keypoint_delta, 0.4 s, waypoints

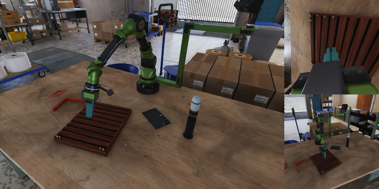R -254 489 578, -19 94 -28, -3 28 96, 6. Camera 586, 0 54 84, 100 -1 0

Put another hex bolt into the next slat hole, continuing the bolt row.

R430518508483510549477498539
